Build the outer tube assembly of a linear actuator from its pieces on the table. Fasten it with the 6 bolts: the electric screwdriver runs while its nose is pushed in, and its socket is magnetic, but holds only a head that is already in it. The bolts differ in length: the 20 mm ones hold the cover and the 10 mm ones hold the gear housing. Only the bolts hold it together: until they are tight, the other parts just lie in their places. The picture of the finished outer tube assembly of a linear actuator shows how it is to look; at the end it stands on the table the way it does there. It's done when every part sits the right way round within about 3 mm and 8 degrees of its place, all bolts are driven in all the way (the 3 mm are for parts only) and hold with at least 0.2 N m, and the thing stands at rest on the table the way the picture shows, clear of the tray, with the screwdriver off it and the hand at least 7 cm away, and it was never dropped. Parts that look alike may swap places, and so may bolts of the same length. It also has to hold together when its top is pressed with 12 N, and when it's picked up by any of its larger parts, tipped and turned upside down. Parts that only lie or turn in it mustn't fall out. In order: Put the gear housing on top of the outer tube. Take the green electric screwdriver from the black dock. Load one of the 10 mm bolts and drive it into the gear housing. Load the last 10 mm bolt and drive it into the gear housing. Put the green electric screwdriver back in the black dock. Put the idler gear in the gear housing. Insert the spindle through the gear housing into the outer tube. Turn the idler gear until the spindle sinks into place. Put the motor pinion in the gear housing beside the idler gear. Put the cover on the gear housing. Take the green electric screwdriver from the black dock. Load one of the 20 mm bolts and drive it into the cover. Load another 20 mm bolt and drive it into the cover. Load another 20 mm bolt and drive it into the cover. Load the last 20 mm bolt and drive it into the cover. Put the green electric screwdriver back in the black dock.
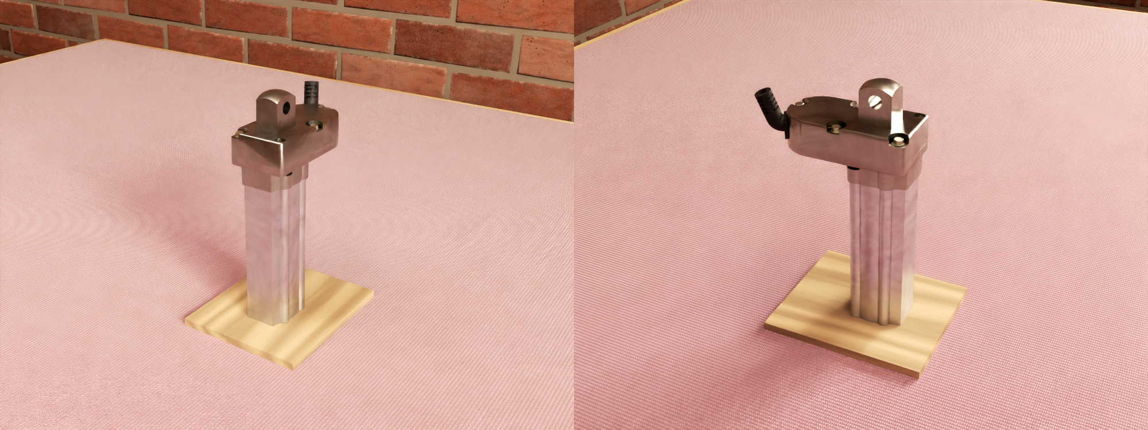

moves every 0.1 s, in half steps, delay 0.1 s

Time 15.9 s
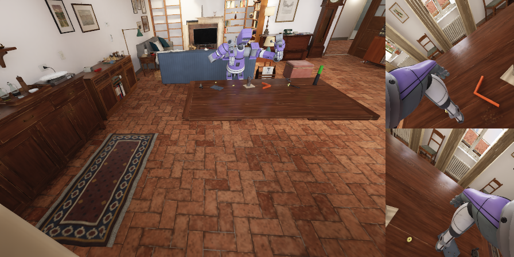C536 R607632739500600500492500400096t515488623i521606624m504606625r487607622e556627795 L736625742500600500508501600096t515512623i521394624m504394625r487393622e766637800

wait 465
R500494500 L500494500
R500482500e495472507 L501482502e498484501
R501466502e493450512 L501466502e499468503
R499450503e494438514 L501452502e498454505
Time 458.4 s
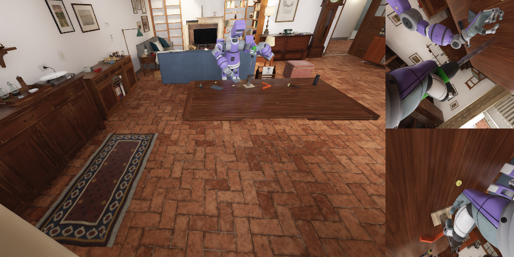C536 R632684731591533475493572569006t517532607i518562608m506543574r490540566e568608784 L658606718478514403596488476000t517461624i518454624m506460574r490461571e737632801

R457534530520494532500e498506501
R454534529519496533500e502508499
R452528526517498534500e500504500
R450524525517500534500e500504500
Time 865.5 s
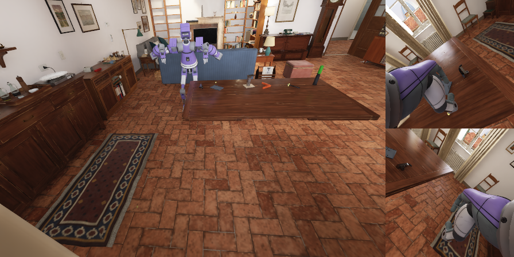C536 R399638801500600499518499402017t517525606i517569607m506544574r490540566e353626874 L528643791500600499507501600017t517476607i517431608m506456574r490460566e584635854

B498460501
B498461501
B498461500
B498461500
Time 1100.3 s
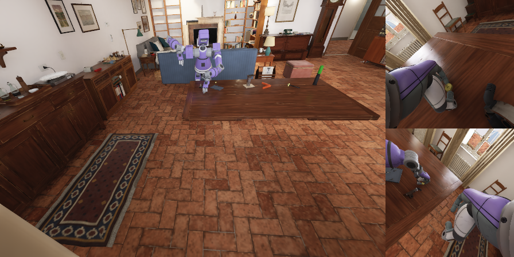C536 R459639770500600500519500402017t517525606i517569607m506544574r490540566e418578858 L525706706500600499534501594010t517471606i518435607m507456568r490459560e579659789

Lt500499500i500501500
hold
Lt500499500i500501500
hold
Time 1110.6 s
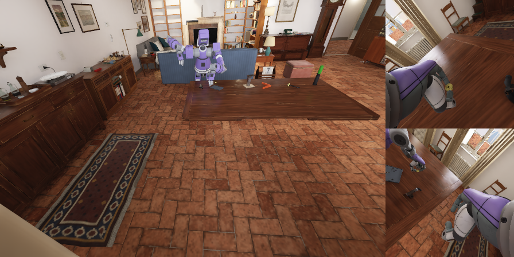C536 R459639770500600500519500402017t517525606i517569607m506544574r490540566e418578858 L544685710500600497527503596007t517469606i518436607m507456569r490459561e592662793

L598480518502490499500e571498523
L598480518502490499500
L601480519502492499500
L601480519500492500500
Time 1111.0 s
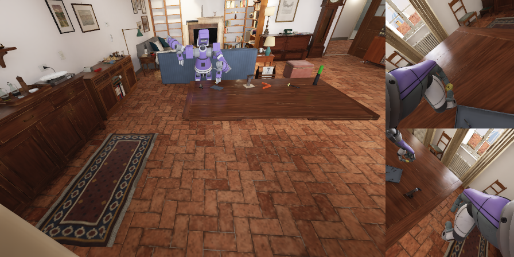C536 R459639770500600500519500402017t517525606i517569607m506544574r490540566e418578858 L566681715500600498519502598007t518469606i518436607m507456569r490459561e607663798

L599478520500490500500
L597480519503490501500
L601480519503490501500
L598480518500490500500
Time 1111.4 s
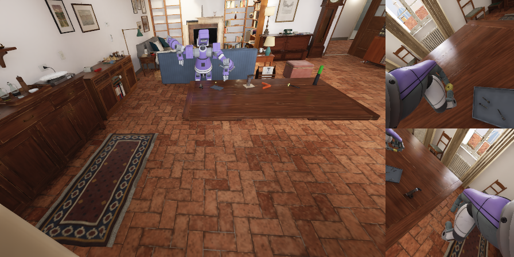C536 R459639770500600500519500402017t517525606i517569607m506544574r490540566e418578858 L587676719500600498513502599007t518469606i518436607m507456569r490459561e619661805

L599478520500490500500
L601478519500490500500
L599478520502490499500
L599478520502490499500
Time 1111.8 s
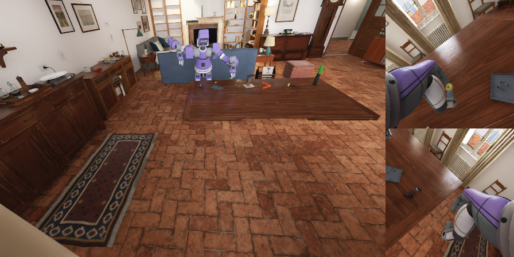C536 R459639770500600500519500402017t517525606i517569607m506544574r490540566e418578858 L608672724499600498506502600007t518469606i518436607m507456569r490459561e630658812

L601478519500490500500
L601480519500490500500
L599478520500490500500
L597480519500490500500
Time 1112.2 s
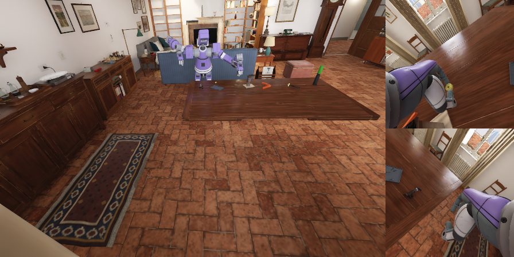C536 R459639770500600500519500402017t517525606i517569607m506544574r490540566e418578858 L630667728499600499498501600007t518469606i518437607m507456569r490459561e638653819

L597480519502490499500
L601480519502490499500
L599480520500490500500
L597484521500490500500
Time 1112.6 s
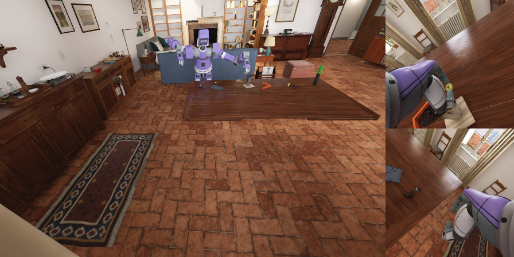C536 R459639770500600500519500402017t517525606i517569607m506544574r490540566e418578858 L651663733499600499491501600007t518469606i518437607m507456569r490459561e643648823

L589498518500492500500
L577514516500492500500t499499500
L546530508
L515536504
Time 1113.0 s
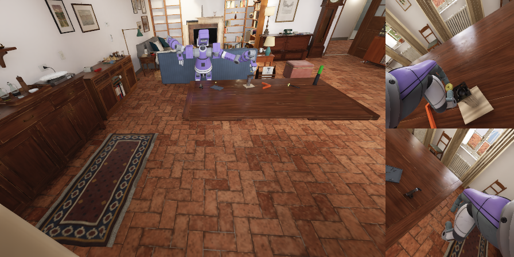C536 R459639770500600500519500402017t517525606i517569607m506544574r490540566e418578858 L670662737498600499485500599007t517469606i518437607m507456569r490459561e645643825

L500526500
hold
L500500500
hold
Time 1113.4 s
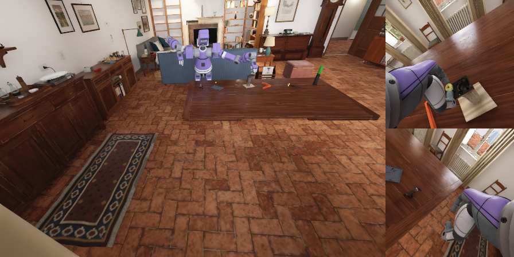C536 R459639770500600500519500402017t517525606i517569607m506544574r490540566e418578858 L672667738499600499484501599007t517469606i518437607m507456569r490459561e645645826

hold
Lt501498500
hold
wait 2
Lt500499499
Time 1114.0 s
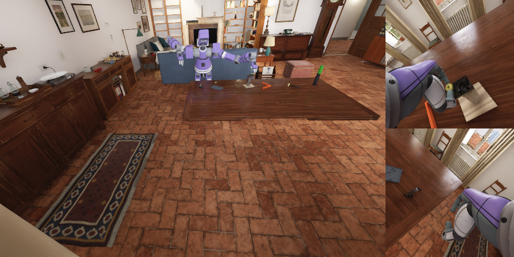C536 R459639770500600500519500402017t517525606i517569607m506544574r490540566e418578858 L672667738499600499484500599007t517469607i518437607m507456569r490459561e645645826

hold
hold
hold
hold
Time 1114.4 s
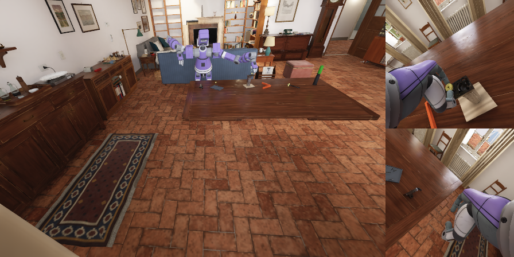C536 R459639770500600500519500402017t517525606i517569607m506544574r490540566e418578858 L672667738499600499484500599007t517469606i518437607m507456569r490459561e645645826

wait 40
L498500501497500499500
L496500502
L498502501498500501500
L500504500
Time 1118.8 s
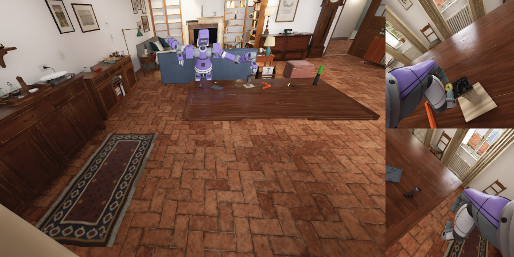C536 R459639770500600500519500402017t517525606i517569607m506544574r490540566e418578858 L671667738499600498484502599007t517469606i518437607m507456569r490459561e646645827

L500506500
L500504500
L500504500
L500504500
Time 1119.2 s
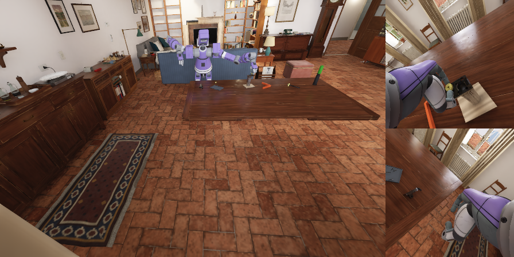C536 R459639770500600500519500402017t517525606i517569607m506544574r490540566e418578858 L671668738499600498484502599007t517469606i518437607m507456569r490459561e646646827

L500504500
L500504500
L500504500
L500504500
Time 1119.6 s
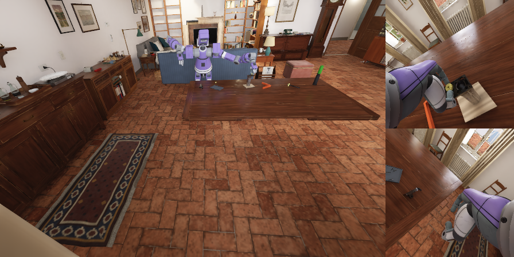C536 R459639770500600500519500402017t517525606i517569607m506544574r490540566e418578858 L671669738499600498484502599007t517469606i518437607m507456569r490459561e646646828

L500504500
L498504501
hold
L500500500
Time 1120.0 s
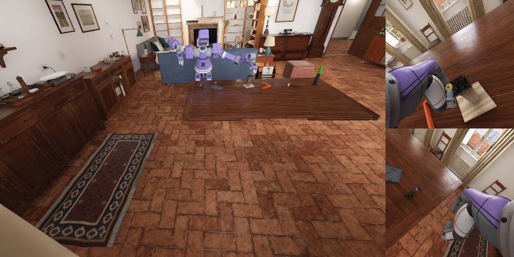C536 R459639770500600500519500402017t517525606i517569607m506544574r490540566e418578858 L671670738499600498484502599007t517469606i518437607m507456569r490459561e646647828

hold
hold
hold
hold
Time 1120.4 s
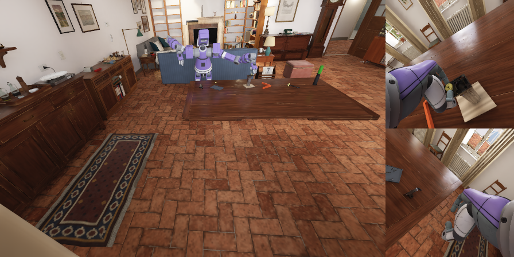C536 R459639770500600500519500402017t517525606i517569607m506544574r490540566e418578858 L671670738499600498484502599007t517469606i518437607m507456569r490459561e646647828

hold
hold
hold
hold
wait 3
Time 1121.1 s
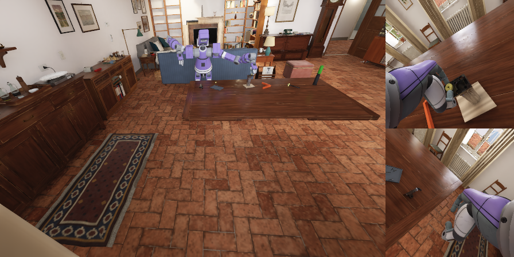C536 R459639770500600500519500402017t517525606i517569607m506544574r490540566e418578858 L671670738499600498484502599007t517469606i518437607m507456569r490459561e646647828

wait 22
L500500500499500503500
L500500500500500504500
L500502500500500504500
L500504500
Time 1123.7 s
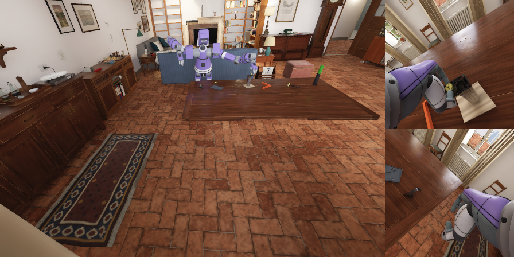C536 R459639770500600500519500402017t517525606i517569607m506544574r490540566e418578858 L671670738497600497484502599007t517469606i518437607m507456569r490459561e646647828

L500504500
L500504500
L500504500
L500504500
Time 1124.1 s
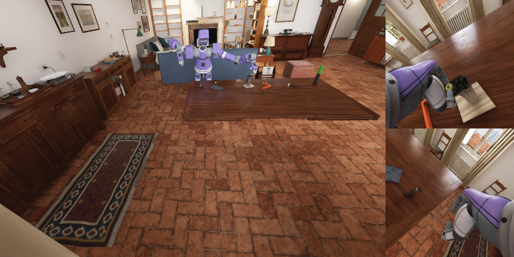C536 R459639770500600500519500402017t517525606i517569607m506544574r490540566e418578858 L671671738496600498484502599007t517469606i518437607m507456569r490459561e645647828

hold
hold
hold
hold
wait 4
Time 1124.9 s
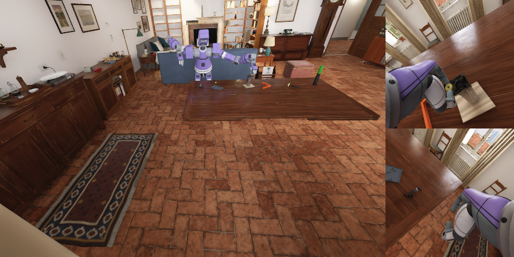C536 R459639770500600500519500402017t517525606i517569607m506544574r490540566e418578858 L671671738496600498484502599007t517469606i518437607m507456569r490459561e645647828

hold
Lt500499500i500501500
Lt500501500i500499500
Lt500502500i500498500
Lt500503500i500498500
Lt500503500i500497500
